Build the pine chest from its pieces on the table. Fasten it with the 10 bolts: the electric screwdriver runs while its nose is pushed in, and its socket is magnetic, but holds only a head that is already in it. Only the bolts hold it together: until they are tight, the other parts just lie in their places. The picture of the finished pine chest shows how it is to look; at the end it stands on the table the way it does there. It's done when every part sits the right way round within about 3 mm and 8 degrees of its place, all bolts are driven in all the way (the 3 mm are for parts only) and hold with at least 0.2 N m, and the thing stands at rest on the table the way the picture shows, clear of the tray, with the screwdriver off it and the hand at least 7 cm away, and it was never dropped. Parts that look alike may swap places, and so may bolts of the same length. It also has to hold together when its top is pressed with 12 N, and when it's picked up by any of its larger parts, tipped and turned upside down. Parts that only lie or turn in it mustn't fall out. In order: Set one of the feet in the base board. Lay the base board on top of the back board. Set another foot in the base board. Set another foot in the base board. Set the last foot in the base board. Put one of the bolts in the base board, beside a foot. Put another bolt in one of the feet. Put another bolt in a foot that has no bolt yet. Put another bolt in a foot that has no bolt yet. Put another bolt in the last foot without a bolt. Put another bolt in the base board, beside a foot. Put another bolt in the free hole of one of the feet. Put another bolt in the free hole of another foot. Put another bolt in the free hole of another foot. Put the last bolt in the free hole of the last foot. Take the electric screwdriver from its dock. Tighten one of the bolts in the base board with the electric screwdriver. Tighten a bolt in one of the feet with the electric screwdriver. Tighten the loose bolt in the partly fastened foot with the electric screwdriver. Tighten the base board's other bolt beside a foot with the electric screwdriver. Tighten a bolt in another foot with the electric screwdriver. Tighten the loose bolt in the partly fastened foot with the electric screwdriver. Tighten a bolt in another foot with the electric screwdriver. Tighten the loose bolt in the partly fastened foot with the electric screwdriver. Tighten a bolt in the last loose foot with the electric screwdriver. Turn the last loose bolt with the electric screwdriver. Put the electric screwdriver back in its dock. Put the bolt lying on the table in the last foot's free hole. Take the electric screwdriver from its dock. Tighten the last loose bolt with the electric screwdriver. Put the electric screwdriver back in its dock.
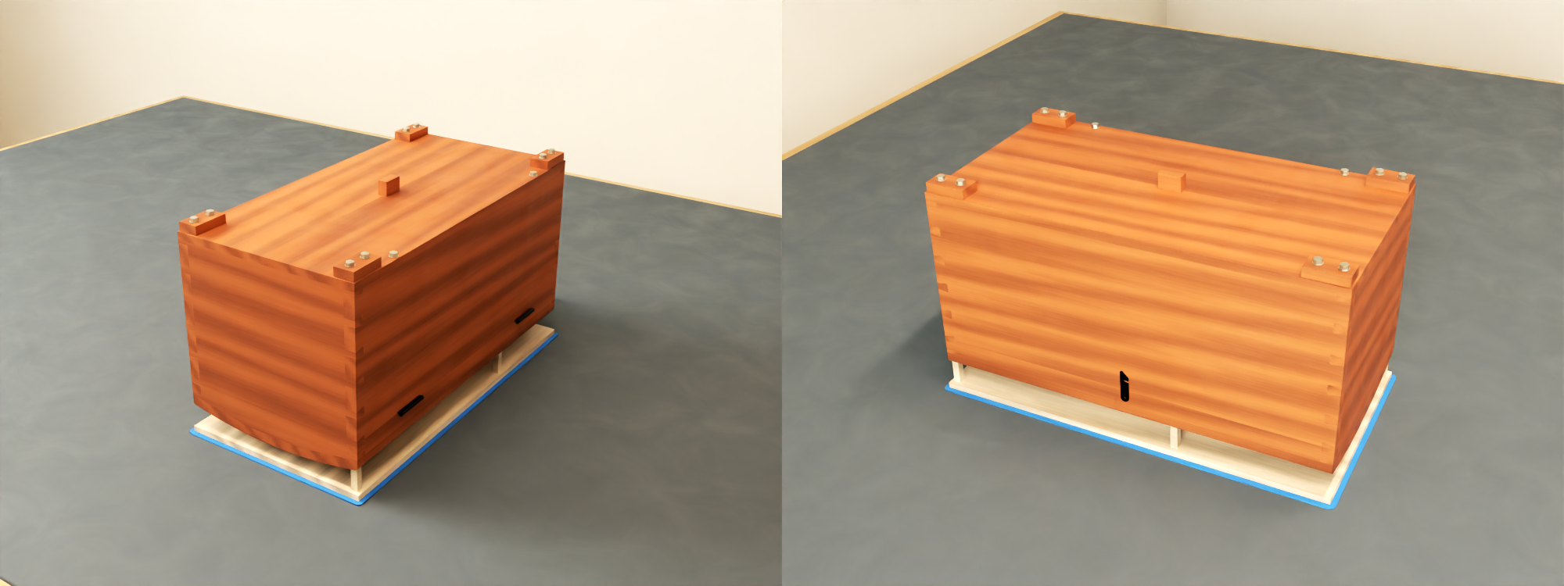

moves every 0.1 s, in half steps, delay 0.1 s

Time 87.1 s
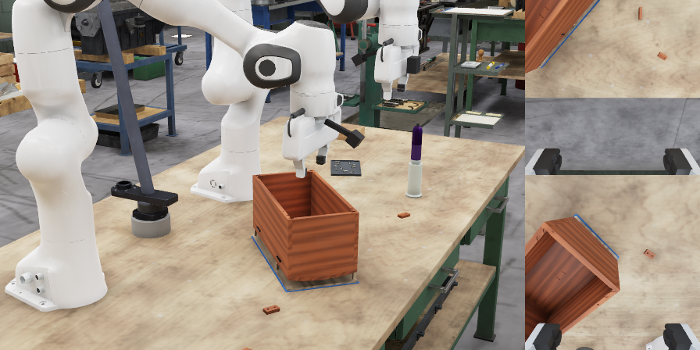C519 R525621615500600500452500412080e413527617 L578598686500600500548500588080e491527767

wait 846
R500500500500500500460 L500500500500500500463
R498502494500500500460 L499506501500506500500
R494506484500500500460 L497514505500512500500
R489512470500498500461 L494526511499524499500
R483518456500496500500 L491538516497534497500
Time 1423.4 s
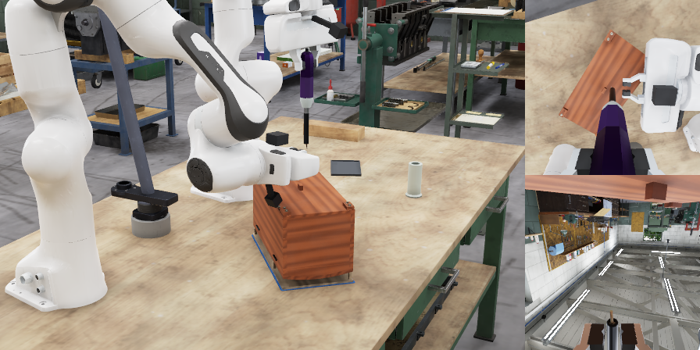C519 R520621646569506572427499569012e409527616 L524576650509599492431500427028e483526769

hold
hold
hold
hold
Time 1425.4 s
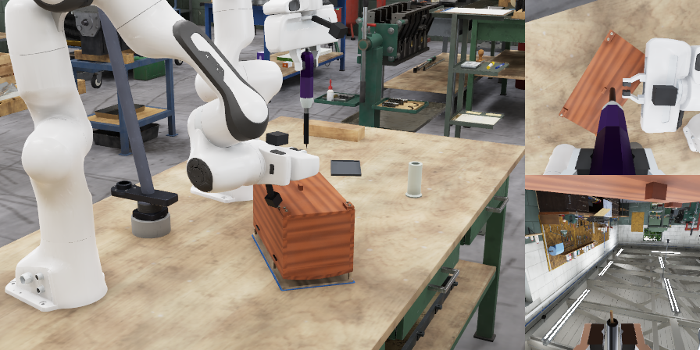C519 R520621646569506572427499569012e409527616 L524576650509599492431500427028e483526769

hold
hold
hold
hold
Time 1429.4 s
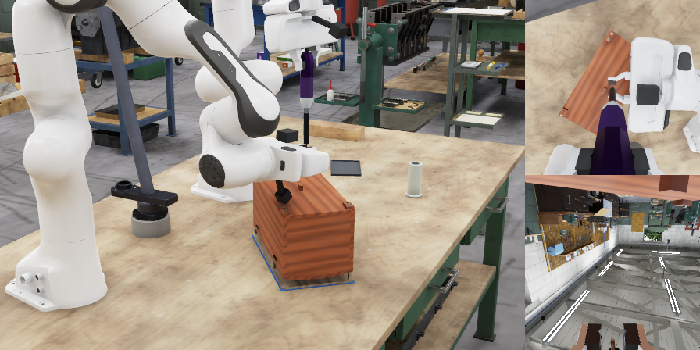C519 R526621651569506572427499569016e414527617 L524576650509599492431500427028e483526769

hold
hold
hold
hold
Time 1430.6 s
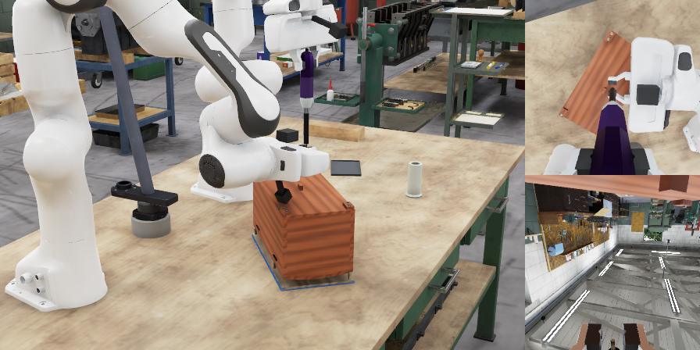C519 R526621651569506572427499569016e414527617 L524576650509599492431500427028e483526769

hold
hold
hold
hold
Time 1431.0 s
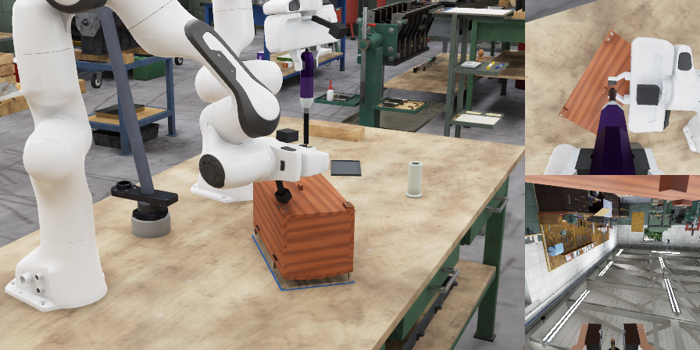C519 R526621651569506572427499569016e414527617 L524576650509599492431500427028e483526769

hold
hold
hold
hold
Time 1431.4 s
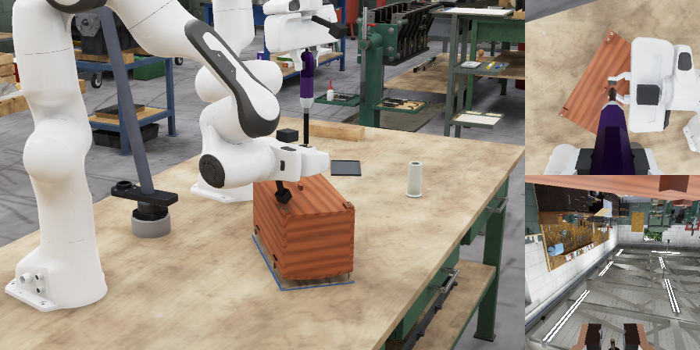C519 R526621651569506572427499569016e414527617 L524576650509599492431500427028e483526769

hold
hold
hold
hold
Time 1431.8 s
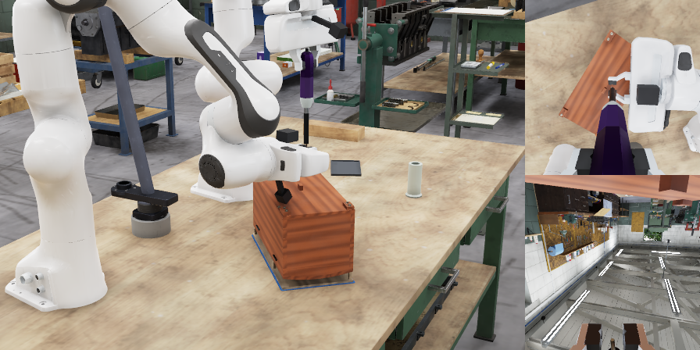C519 R526621651569506572427499569016e414527617 L524576650509599492431500427028e483526769

hold
hold
hold
hold
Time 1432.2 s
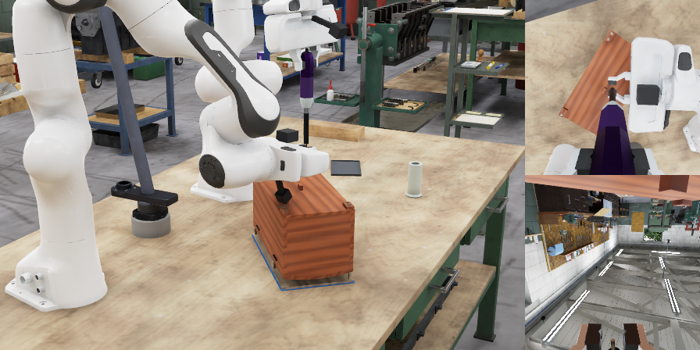C519 R526621651569506572427499569016e414527617 L524576650509599492431500427028e483526769

hold
hold
hold
hold
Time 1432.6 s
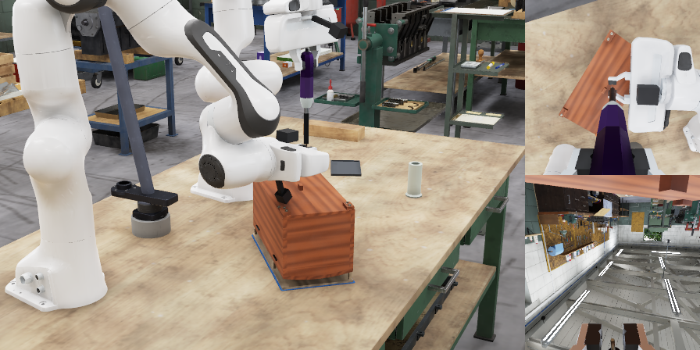C519 R526621651569506572427499569016e414527617 L524576650509599492431500427028e483526769

hold
hold
hold
hold
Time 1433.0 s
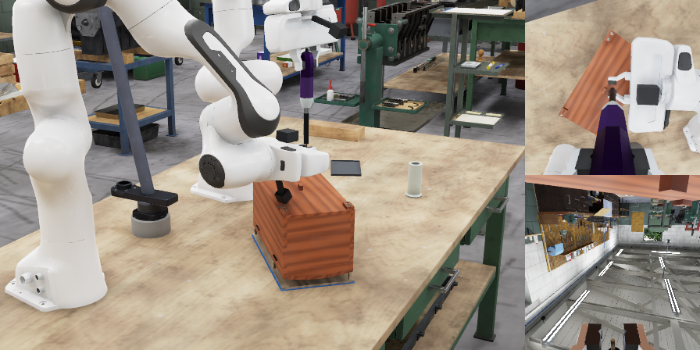C519 R526621651569506572427499569016e414527617 L524576650509599492431500427028e483526769

hold
hold
hold
hold
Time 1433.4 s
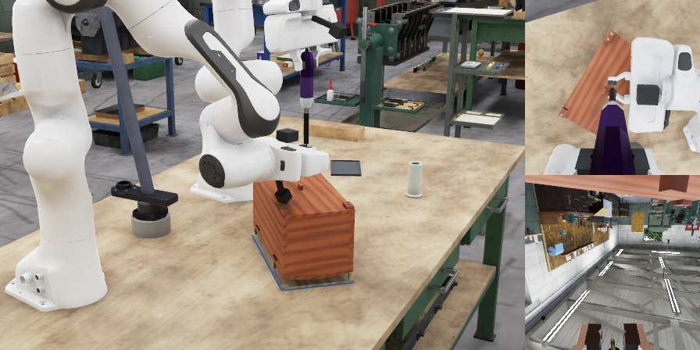C519 R526621651569506572427499569016e414527617 L524576650509599492431500427028e483526769

hold
hold
hold
hold
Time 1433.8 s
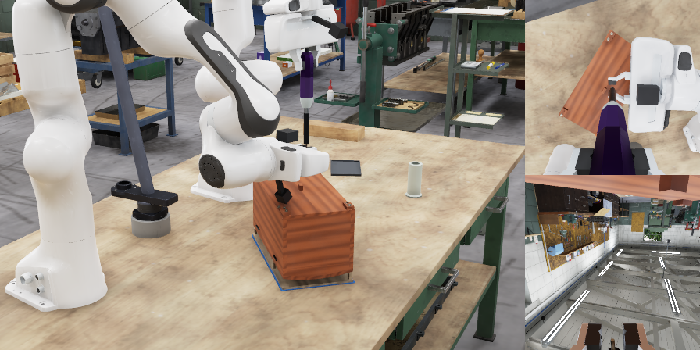C519 R526621651569506572427499569016e414527617 L524576650509599492431500427028e483526769

hold
hold
hold
hold
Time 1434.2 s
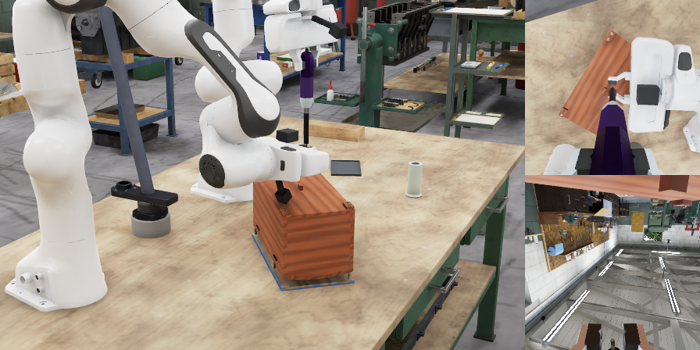C519 R526621651569506572427499569016e414527617 L524576650509599492431500427028e483526769

hold
hold
hold
hold
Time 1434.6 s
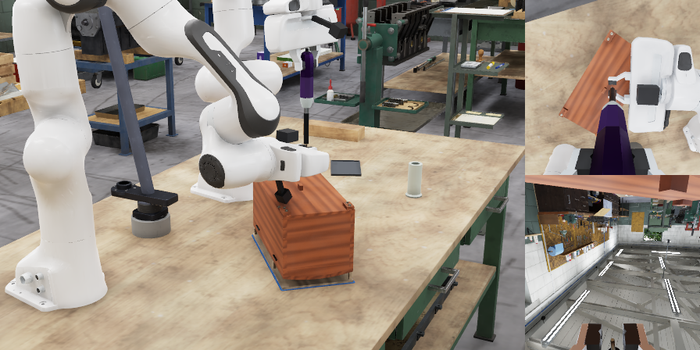C519 R526621651569506572427499569016e414527617 L524576650509599492431500427028e483526769

hold
hold
hold
hold
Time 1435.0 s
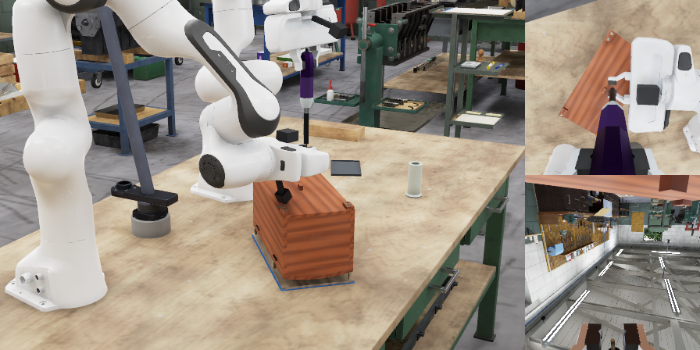C519 R526621651569506572427499569016e414527617 L524576650509599492431500427028e483526769

hold
hold
hold
hold
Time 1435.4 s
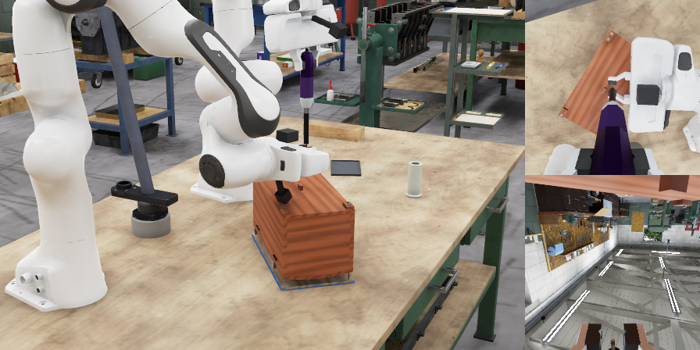C519 R526621651569506572427499569016e414527617 L524576650509599492431500427028e483526769

hold
hold
hold
hold
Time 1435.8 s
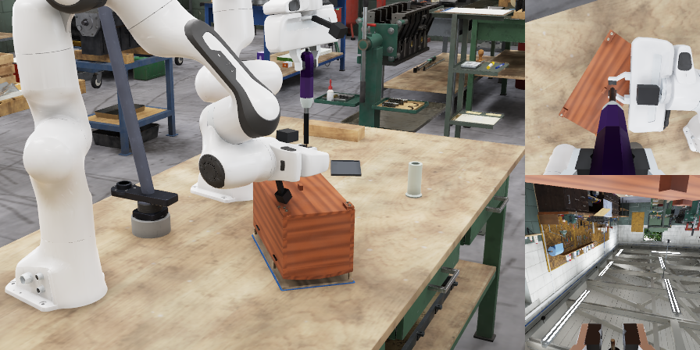C519 R526621651569506572427499569016e414527617 L524576650509599492431500427028e483526769

hold
hold
hold
hold
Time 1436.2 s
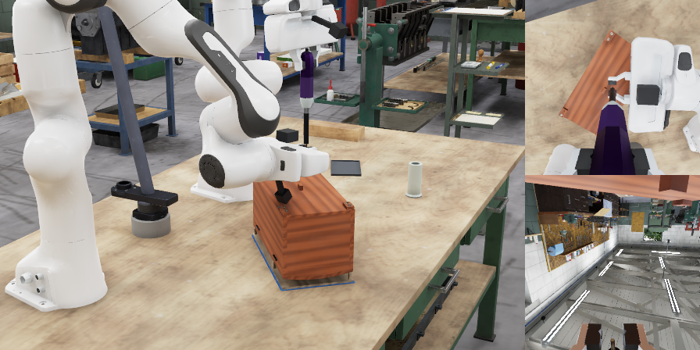C519 R526621651569506572427499569016e414527617 L524576650509599492431500427028e483526769

hold
hold
hold
hold
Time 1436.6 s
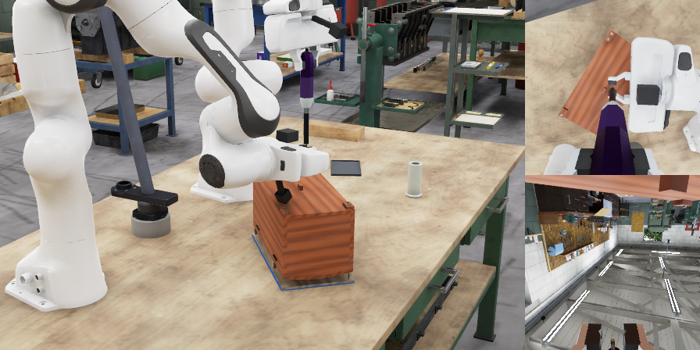C519 R526621651569506572427499569016e414527617 L524576650509599492431500427028e483526769

hold
hold
hold
hold
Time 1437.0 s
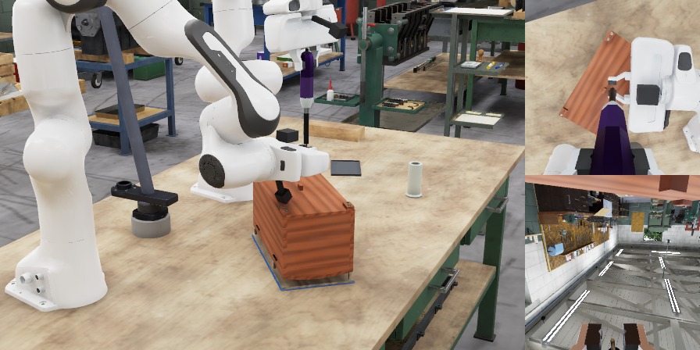C519 R526621651569506572427499569016e414527617 L524576650509599492431500427028e483526769

hold
hold
hold
hold
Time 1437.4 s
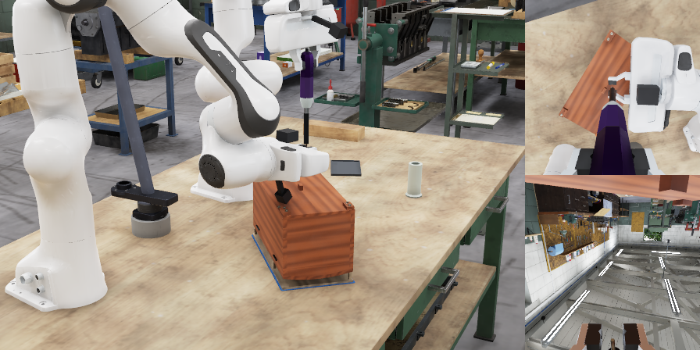C519 R526621651569506572427499569016e414527617 L524576650509599492431500427028e483526769

hold
hold
hold
hold
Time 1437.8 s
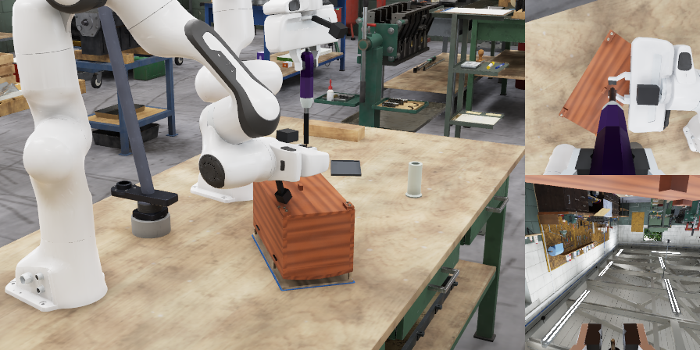C519 R526621651569506572427499569016e414527617 L524576650509599492431500427028e483526769

hold
R500500500500500500497
hold
hold
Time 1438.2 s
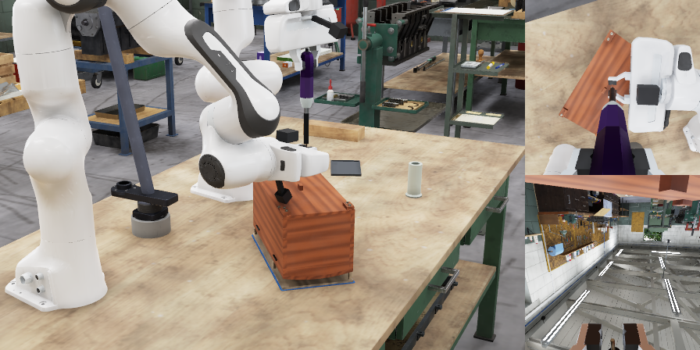C519 R526621651569506572427499569014e414527617 L524576650509599492431500427028e483526769

R500500500500500500497
hold
R500500500500500500497
hold
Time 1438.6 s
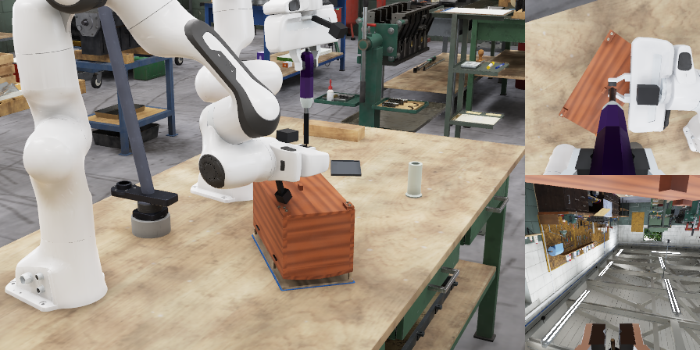C519 R526621651569506572427499569005e414527617 L524576650509599492431500427028e483526769

R500500500500500500497
hold
L500500500
hold
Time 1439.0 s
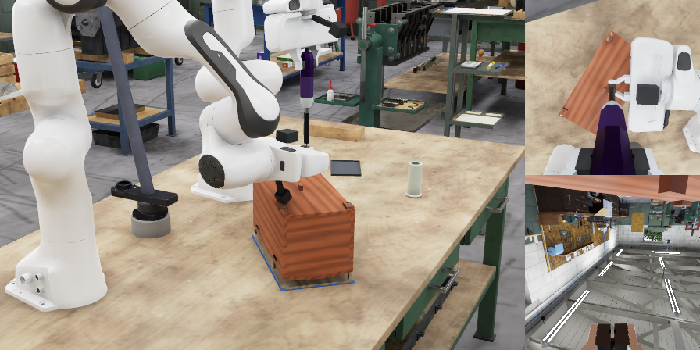C519 R526621651569507573427499569003e414527617 L524576650509599492431500427028e483526769

L503502500
R499498499500500500507
hold
R500498500500500500507 L500498500
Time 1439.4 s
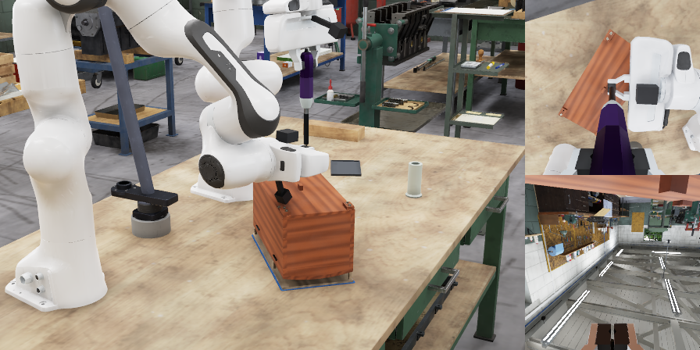C519 R526621651569505572428498569000e414528617 L524576650508599492431500427028e483526769

R498498504493498498490 L500504500
R500498500500500500500 L500500500500500500500
hold
hold
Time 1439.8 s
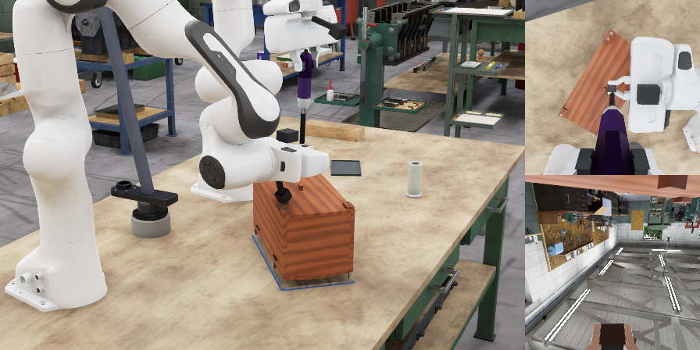C519 R526621651569505573427497569000e414528617 L524575650509599491431499427028e483526769

hold
R500502500500500500500
hold
hold
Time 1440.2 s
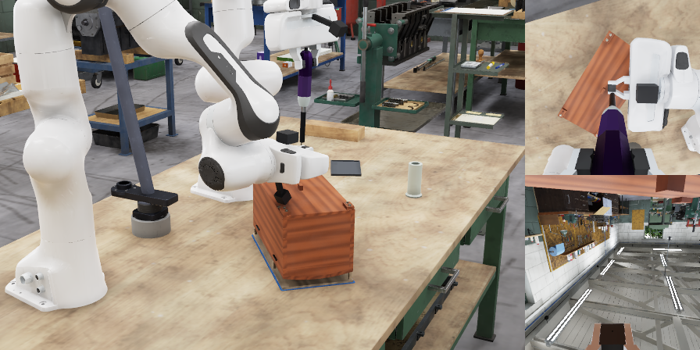C519 R526621651569505573427497569000e415528617 L524575650509599491431499427028e483526769

hold
hold
hold
hold
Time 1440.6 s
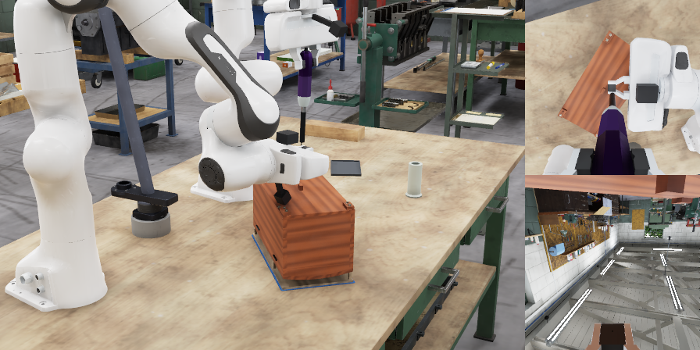C519 R526621651569505573428497569000e415528617 L524575650509599491431499427028e483526769

hold
hold
hold
hold
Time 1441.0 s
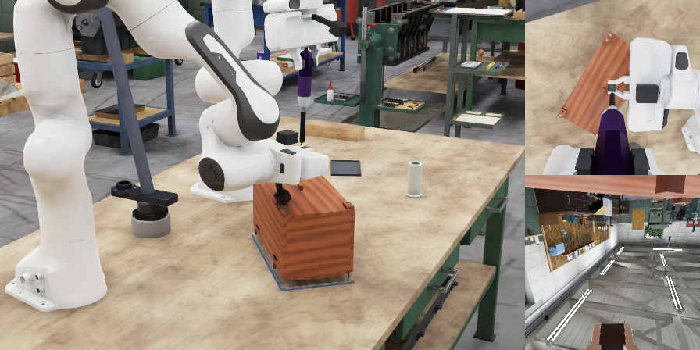C519 R526621651569505573428497569000e415528617 L524575650509599491431499427028e483526769

hold
hold
hold
hold
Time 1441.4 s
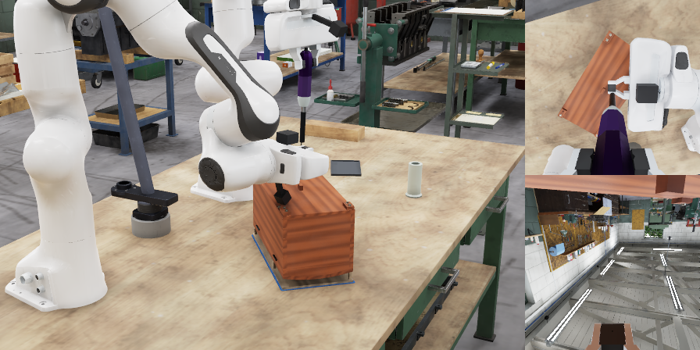C519 R526621651569505573428497569000e415528617 L524575650509599491431499427028e483526769

hold
hold
hold
hold
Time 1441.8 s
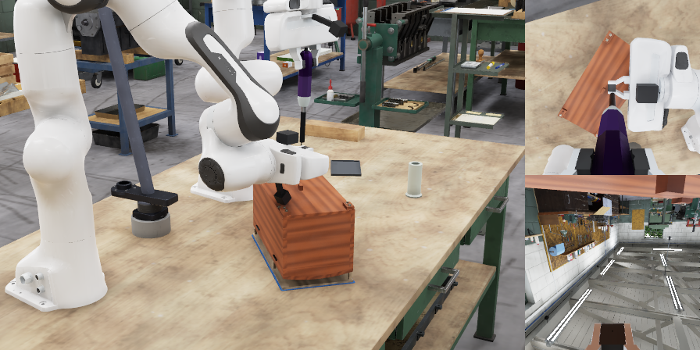C519 R526621651569505573428497569000e415528617 L524575650509599491431499427028e483526769

hold
hold
hold
hold
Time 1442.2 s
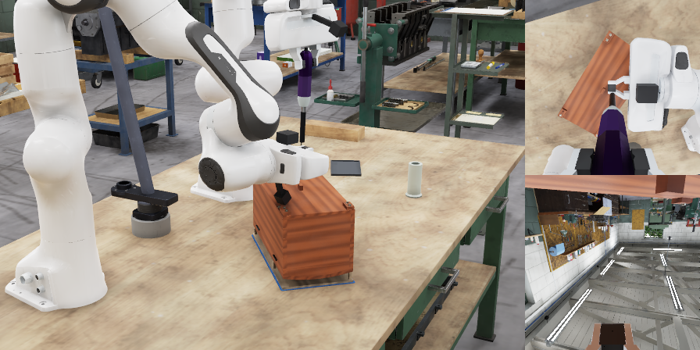C519 R526621651569505573428497569000e415528617 L524575650509599491431499427028e483526769

hold
hold
hold
hold
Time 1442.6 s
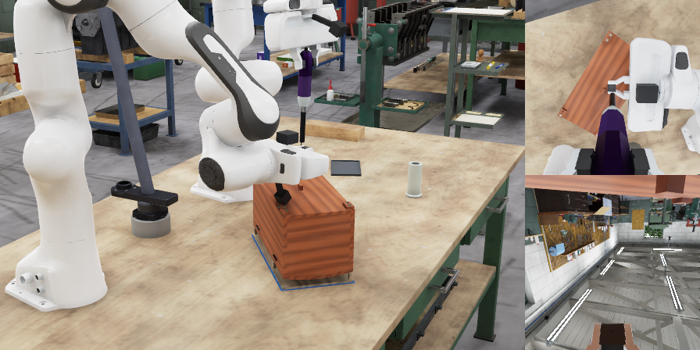C519 R526621651569505573428497569000e415528617 L524575650509599491431499427028e483526769

hold
hold
hold
hold
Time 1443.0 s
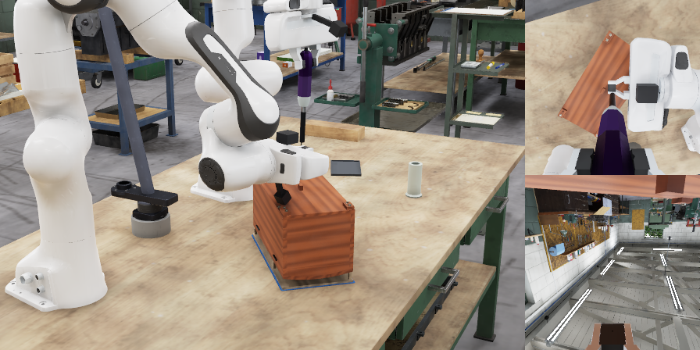C519 R526621651569505573428497569000e415528617 L524575650509599491431499427028e483526769

hold
hold
hold
hold
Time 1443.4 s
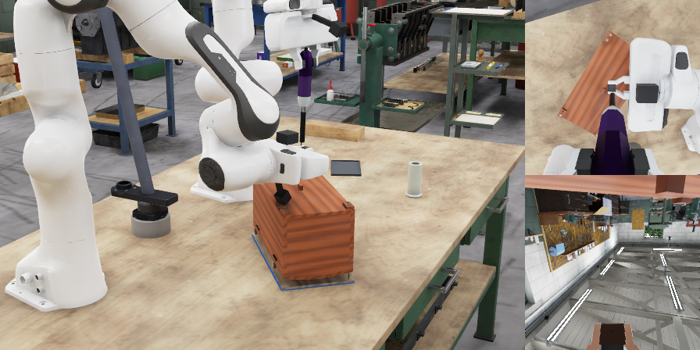C519 R526621651569505573428497569000e415528617 L524575650509599491431499427028e483526769

hold
hold
hold
hold
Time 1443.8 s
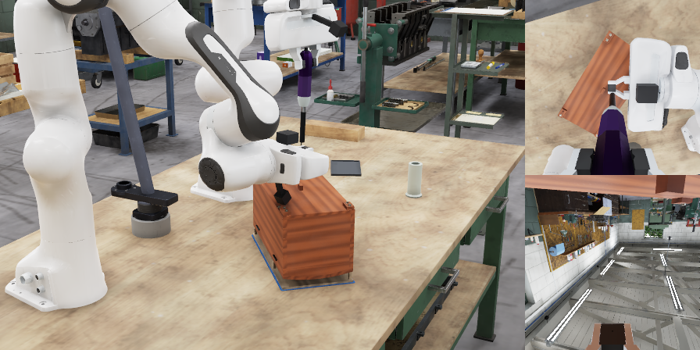C519 R526621651569505573428497569000e415528617 L524575650509599491431499427028e483526769

hold
hold
hold
hold
